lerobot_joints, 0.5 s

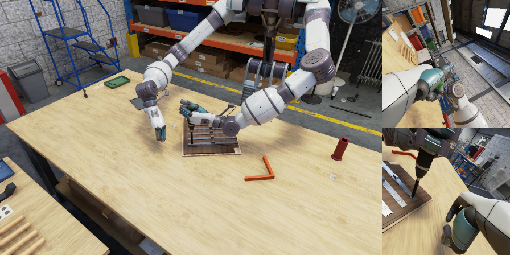R joints 59 37 -38 70 71 -60 -36, 825 -292 59, 1 0 -100, 69 72 1, 1, tips 24 43 133, 27 73 135, 9 55 93. L joints 90 16 -119 70 -113 -51 -71, 721 -208 233, -36 -90 24, -93 35 -7, 0, tips 85 -117 98, 31 -59 102, 7 -50 90. Torso joints 519. Base. Camera 1591 313 844, -70 -39 -60, -47 88 -3
{"right_j1.pos": 58.8, "right_j2.pos": 36.8, "right_j3.pos": -38.2, "right_j4.pos": 70.3, "right_j5.pos": 70.5, "right_j6.pos": -60.2, "right_j7.pos": -36.4, "right_grip.pos": 1, "right_thumb_x.pos": 24.0, "right_thumb_y.pos": 42.8, "right_thumb_z.pos": 133.1, "right_index_x.pos": 26.9, "right_index_y.pos": 73.4, "right_index_z.pos": 134.9, "right_middle_x.pos": 8.8, "right_middle_y.pos": 54.6, "right_middle_z.pos": 92.9, "left_j1.pos": 90.4, "left_j2.pos": 16.4, "left_j3.pos": -118.8, "left_j4.pos": 70.5, "left_j5.pos": -112.6, "left_j6.pos": -51.3, "left_j7.pos": -71.3, "left_grip.pos": 0, "left_thumb_x.pos": 85.1, "left_thumb_y.pos": -117.0, "left_thumb_z.pos": 98.5, "left_index_x.pos": 31.2, "left_index_y.pos": -58.5, "left_index_z.pos": 101.9, "left_middle_x.pos": 6.6, "left_middle_y.pos": -50.0, "left_middle_z.pos": 90.3, "t1.pos": 519.1, "forward.pos": 0.0, "left.pos": 0.0, "turn_left.pos": 0.0}

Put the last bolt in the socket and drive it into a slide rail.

{"right_j1.pos": 58.7, "right_j2.pos": 36.8, "right_j3.pos": -38.3, "right_j4.pos": 70.4, "right_j5.pos": 70.5, "right_j6.pos": -60.2, "right_j7.pos": -36.4, "right_grip.pos": 1, "right_thumb_x.pos": 24.0, "right_thumb_y.pos": 42.9, "right_thumb_z.pos": 133.1, "right_index_x.pos": 26.9, "right_index_y.pos": 73.4, "right_index_z.pos": 134.8, "right_middle_x.pos": 8.8, "right_middle_y.pos": 54.7, "right_middle_z.pos": 93.1, "left_j1.pos": 90.8, "left_j2.pos": 16.7, "left_j3.pos": -118.9, "left_j4.pos": 71.0, "left_j5.pos": -112.7, "left_j6.pos": -50.7, "left_j7.pos": -71.5, "left_grip.pos": 0, "left_thumb_x.pos": 83.2, "left_thumb_y.pos": -117.9, "left_thumb_z.pos": 98.7, "left_index_x.pos": 31.4, "left_index_y.pos": -58.9, "left_index_z.pos": 98.7, "left_middle_x.pos": 6.7, "left_middle_y.pos": -51.7, "left_middle_z.pos": 85.8, "t1.pos": 519.4, "forward.pos": -0.1, "left.pos": 0.0, "turn_left.pos": 0.0}
